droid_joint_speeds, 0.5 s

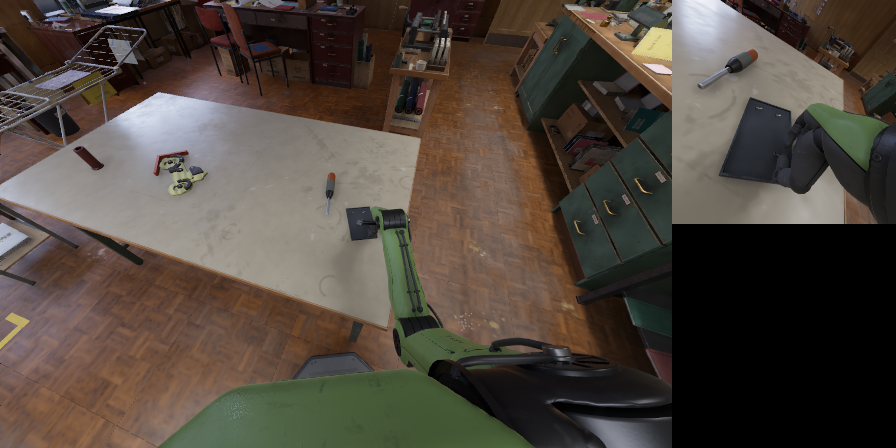R joints 15 3 88 -66 17, 582 -175 772, 4 13 -99, 97 -25 0, 6, tips 18 32 106, 18 62 108, 6 43 74, -10 40 66. Torso joints 702. Base. Head -5 54. Camera 123 -7 1448, 59 -5 -81, -9 -100 0

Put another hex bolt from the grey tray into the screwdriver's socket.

[0.00, -0.01, -0.11, 0.10, 0.00, 0.97, 0.000, 0.004, -0.001, 0.001, -0.003, -0.001, 0.000, 0.000, 0.000, 0.000, 0.000, 0.000, 0.000, 0.000, 0.000, 0.000, 0.00, 0.00]
